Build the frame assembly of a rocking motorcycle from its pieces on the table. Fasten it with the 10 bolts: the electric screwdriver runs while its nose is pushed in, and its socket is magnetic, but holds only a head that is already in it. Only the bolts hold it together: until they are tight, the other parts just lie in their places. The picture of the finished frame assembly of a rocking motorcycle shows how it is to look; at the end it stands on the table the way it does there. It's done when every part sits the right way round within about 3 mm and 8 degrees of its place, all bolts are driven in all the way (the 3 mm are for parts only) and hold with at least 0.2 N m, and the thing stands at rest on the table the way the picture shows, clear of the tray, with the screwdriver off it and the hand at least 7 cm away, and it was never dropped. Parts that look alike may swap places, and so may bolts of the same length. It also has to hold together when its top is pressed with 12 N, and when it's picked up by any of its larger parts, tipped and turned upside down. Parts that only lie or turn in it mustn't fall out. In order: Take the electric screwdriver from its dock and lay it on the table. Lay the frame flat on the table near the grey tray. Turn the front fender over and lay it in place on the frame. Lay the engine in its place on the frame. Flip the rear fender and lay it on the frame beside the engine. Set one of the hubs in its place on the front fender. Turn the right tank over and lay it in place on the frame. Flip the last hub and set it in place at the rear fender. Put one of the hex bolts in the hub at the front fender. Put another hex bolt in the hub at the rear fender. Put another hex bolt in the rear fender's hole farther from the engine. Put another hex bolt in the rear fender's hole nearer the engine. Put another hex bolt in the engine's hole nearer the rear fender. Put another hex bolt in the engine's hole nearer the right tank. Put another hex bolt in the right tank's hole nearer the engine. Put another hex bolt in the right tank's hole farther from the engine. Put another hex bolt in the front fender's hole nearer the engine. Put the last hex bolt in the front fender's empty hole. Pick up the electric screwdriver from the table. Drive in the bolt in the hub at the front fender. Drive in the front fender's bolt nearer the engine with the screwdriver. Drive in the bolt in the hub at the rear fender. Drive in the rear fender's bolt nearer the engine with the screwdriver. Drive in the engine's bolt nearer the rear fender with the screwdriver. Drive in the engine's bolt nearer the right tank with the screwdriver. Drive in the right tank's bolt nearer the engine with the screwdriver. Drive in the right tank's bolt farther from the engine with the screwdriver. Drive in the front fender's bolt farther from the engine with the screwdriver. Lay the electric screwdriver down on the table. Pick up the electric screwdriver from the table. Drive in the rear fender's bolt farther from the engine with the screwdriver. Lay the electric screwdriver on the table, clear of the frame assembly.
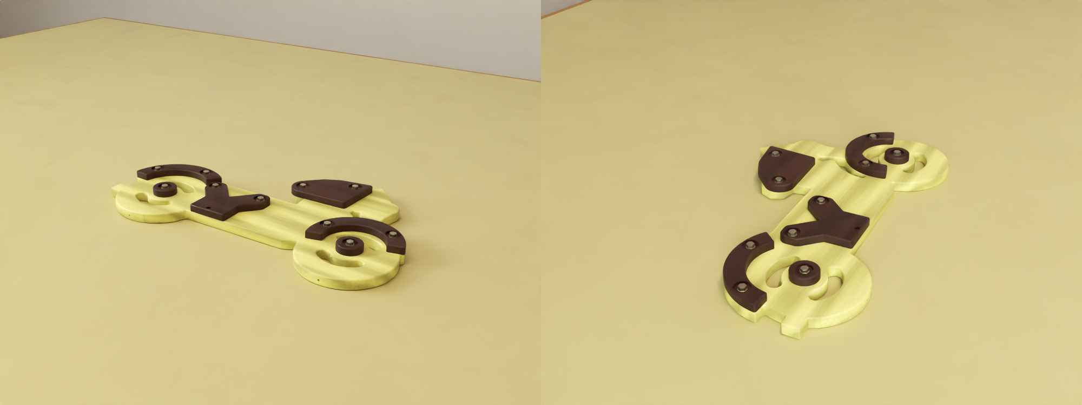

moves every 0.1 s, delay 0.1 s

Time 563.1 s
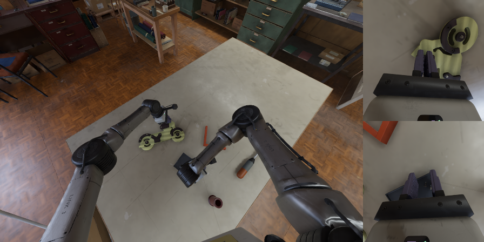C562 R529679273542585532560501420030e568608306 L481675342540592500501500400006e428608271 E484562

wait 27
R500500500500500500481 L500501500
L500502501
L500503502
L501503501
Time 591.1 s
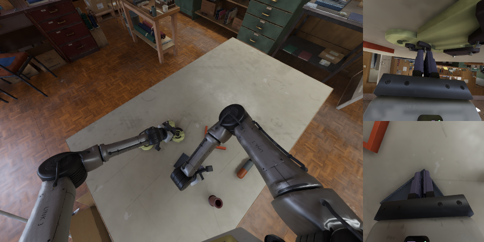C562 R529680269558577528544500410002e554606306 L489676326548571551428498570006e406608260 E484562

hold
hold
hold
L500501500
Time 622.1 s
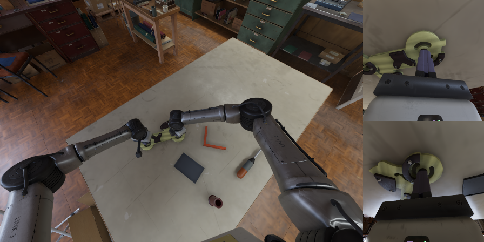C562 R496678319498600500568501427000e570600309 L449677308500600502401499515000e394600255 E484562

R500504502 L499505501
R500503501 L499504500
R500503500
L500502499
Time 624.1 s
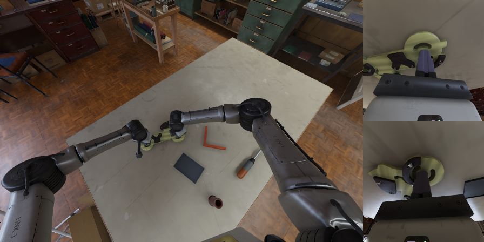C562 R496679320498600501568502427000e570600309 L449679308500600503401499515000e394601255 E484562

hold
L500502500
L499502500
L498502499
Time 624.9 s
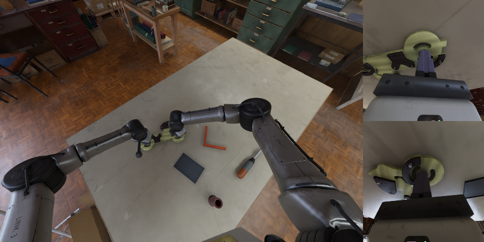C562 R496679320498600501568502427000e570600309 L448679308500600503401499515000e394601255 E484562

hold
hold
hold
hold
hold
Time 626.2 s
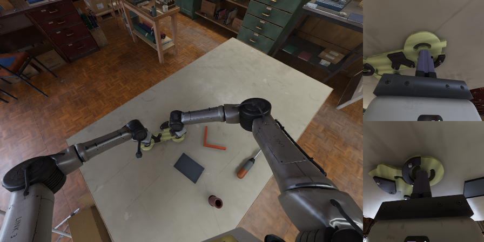C562 R496679320498600500568501427000e570600309 L449678308500600502401499515000e394601255 E484562

R499483501 L500484501
R499485501 L501486501
R500492500
L500498499
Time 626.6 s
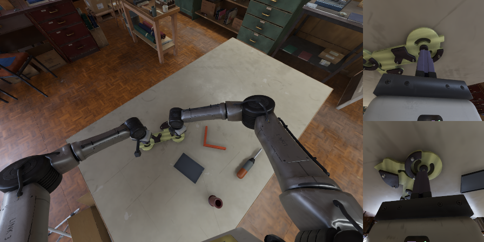C562 R496673320498600500568502427000e571597310 L449673308500600503401499515000e393598255 E484562

hold
hold
hold
B500501498
B502501492
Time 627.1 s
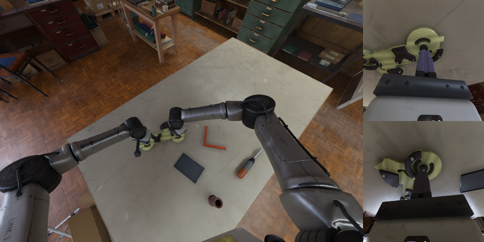C562 R496673320498600500568501427000e571597310 L449673308500600503401499515000e393598255 E484562

B505502482
B507504471
B509505461
B511506452
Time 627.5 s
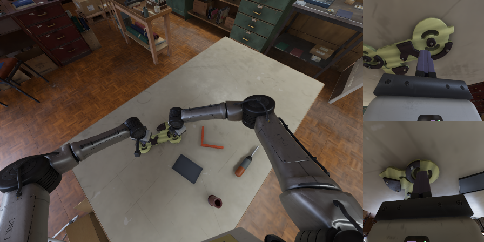C562 R496673320498600500568502427000e570597310 L449673308500600503401499515000e392598253 E484562

B513508444
B515509436
B516511430
B516513425
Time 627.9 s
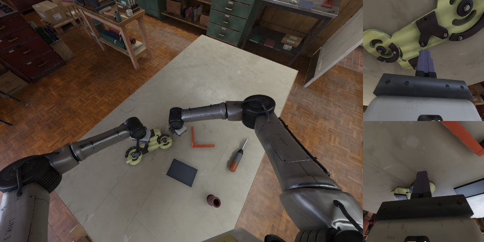C562 R496673320498600500568502427000e569597311 L449673308500600502401499515000e392598251 E484562

B517515421
B517516419
B516518419
B514519419
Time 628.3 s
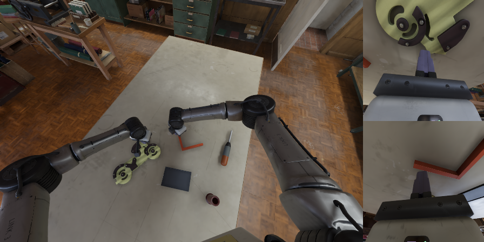C562 R496673320498600500568502427000e569597311 L449673308500600502401499515000e392598251 E484562

B513519420
B512518424
B510517428
B507516434
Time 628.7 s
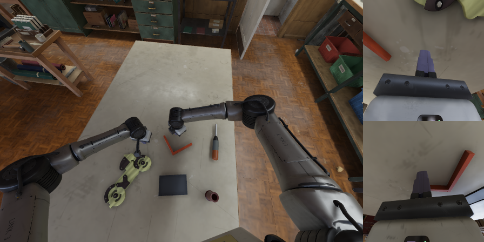C562 R496673320498600500568502427000e569597311 L449673308500600502401499515000e392598252 E484562

B505515441
B505513448
B504511456
B502509466
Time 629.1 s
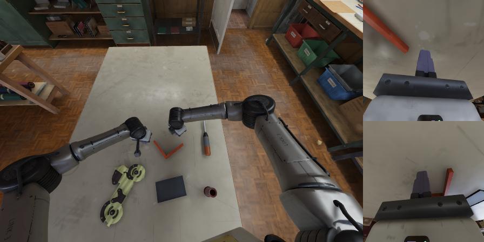C562 R496673320498600500568501427000e570597311 L449673308499600502401499515000e392598253 E484562

B501506477
B501503487
hold
hold
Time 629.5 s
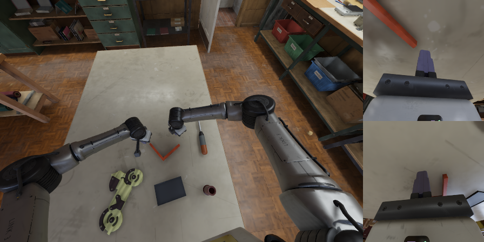C562 R496673320498600500568501427000e571597310 L449673308499600502401499515000e393598255 E484562

L500500500
hold
hold
hold
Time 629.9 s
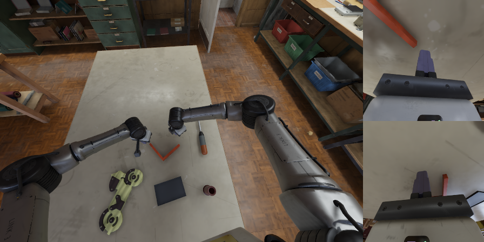C562 R496673320498600500568501427000e571597310 L449673308500600502401499515000e393598255 E484562

hold
hold
hold
hold
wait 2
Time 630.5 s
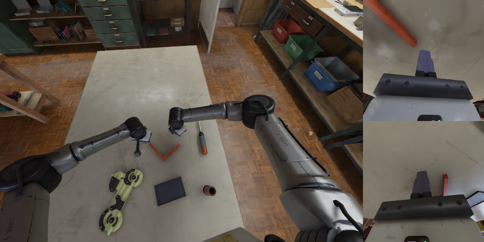C562 R496673320498600500568501427000e571597310 L449673308500600502401499515000e393598255 E484562

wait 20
R501500500 L502500500500498500500
R504499501 L505499500500494500500
R509497503 L512499501500487500500
R516495505 L520499501500479500500
R523494507 L526498501500471500500
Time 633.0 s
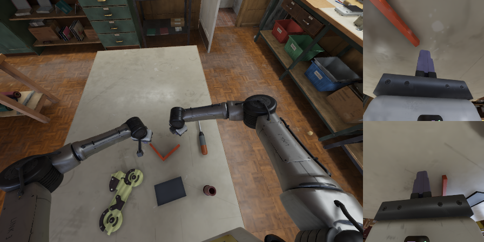C562 R498672321498600500568502427000e575596310 L452672308499600502400499502000e395600257 E484562

R529493508 L529497501500466500500
R531491509 L531497502500464500500
R533491510 L532497501499464500500
R535491509 L532497501500464500514
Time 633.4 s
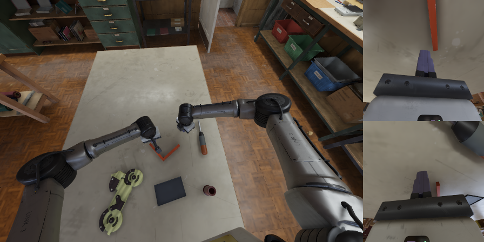C562 R510669324498600501568502427000e586593309 L465671309498600502411499454000e403605261 E484562

R535491508e530488495 L532498500500463500508e522509509
R534491508 L532498500500463500525
R533491509 L532498502500464500500
R534492509 L532498502500464500540
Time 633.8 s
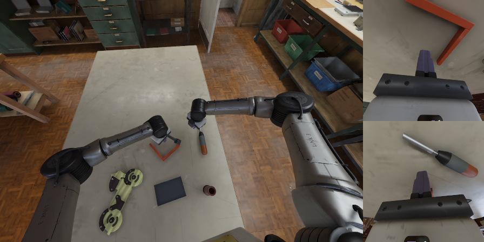C562 R523666327498600501568502427000e596589307 L477670310497600501442499418000e410608263 E484562

R534492509 L531498501500463500538
R535491510 L530498501500463500538
R535490510 L530497502500464500500
R534490510 L531497502500464500500
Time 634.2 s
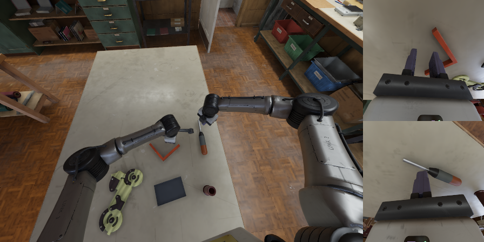C562 R538662331498600500568502427000e608586302 L490669310497600499493499400035e422613266 E484562

R533491509e522489489 L532497501500464500500
R533491509 L531498500500463500500e528507504
R534490509 L531497501500463500500
R534490509 L531496502500464500500
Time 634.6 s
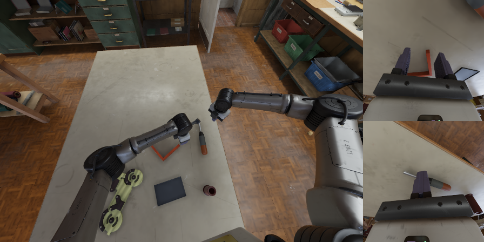C562 R553657335498600501568502427000e618581297 L503668311497600498545499411055e434617267 E484562

R533491508 L533496501500464500500
R533491508 L533497501500464500500
R534491509 L532498501500464500500
R534491509 L532498502501464500500
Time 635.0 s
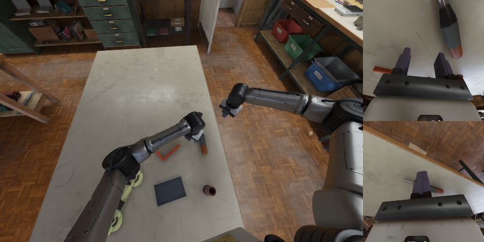C562 R567653339498600500568502427000e626579291 L516666312499600497584499446055e448620268 E484562

R533490509 L531499501501464500500
R530491508 L527504500500468500500
R525493507 L520513501500476500500
R519495506e505494495 L512519501500485500500
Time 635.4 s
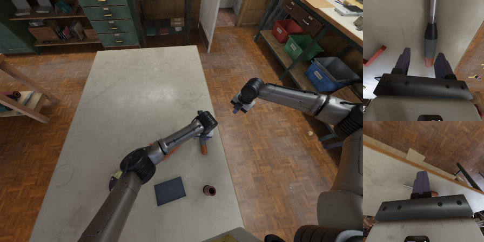C562 R581649343498600500568502427000e632577286 L529667312500600497600500495055e462622266 E484562

R512496503 L505518500
R506498501 L501513499
R503500500 L499507500501500500500
hold
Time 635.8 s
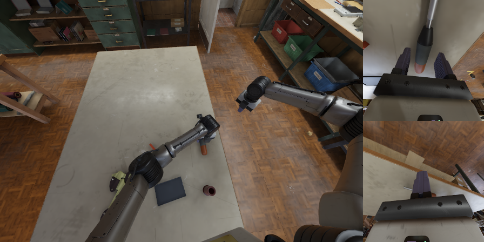C562 R587649344498600500568502427000e634577284 L532675312500600497600500509055e468624263 E484562

hold
hold
hold
hold
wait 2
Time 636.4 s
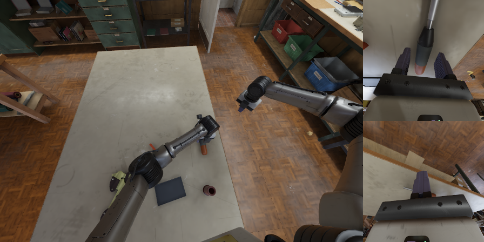C562 R587649344498600501568502427000e634576284 L532675312500600498600500509055e468624263 E484562

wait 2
L500503500
L500508500
L500513500
L500515500
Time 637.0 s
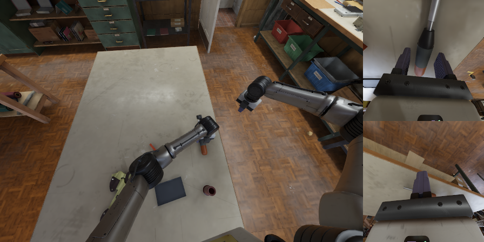C562 R587649344498600501568502427000e634576284 L532678312500600497600500509055e468625263 E484562

L500515500
L500513500
L499509500
hold
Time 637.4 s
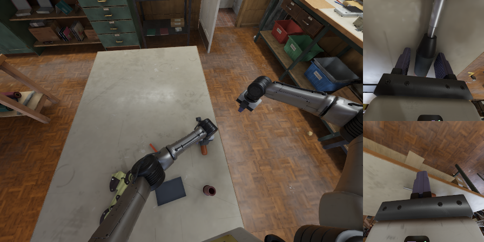C562 R587649344498600501568502427000e634576284 L532684312500600497600500509055e470626261 E484562

hold
L500500500500500499460
L501500500500500499460
L500500500500500500460
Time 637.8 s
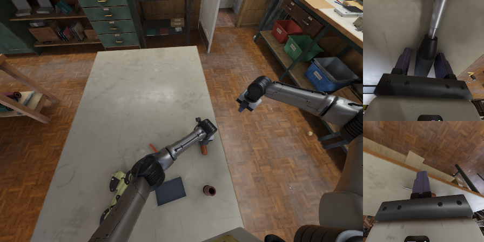C562 R587649344498600501568502427000e634576284 L532684312501600498600499509055e469627261 E484562

hold
L500500500500500500460
L500500500500500500460
L500500500500500500464
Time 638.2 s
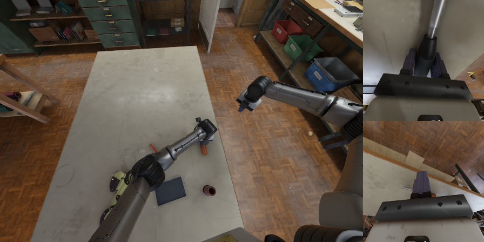C562 R587649344498600501568502427000e634576284 L532684312501600498600499509035e470627261 E484562

hold
hold
hold
hold
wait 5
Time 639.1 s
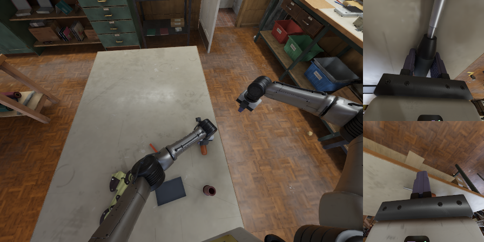C562 R587649344498600501568502427000e634576284 L532684312501600497600499509035e470626261 E484562

L500500499500500500500
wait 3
L500500500
hold
hold
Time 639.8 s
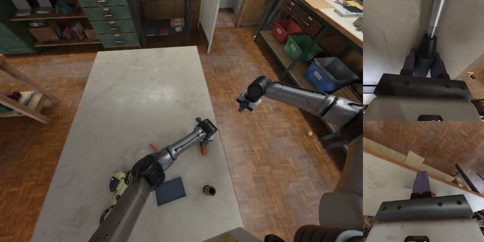C562 R587649344498600501568502427000e634576284 L532684312501600497600499509035e470627261 E484562

hold
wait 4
L500495500
L500488500
L500475500
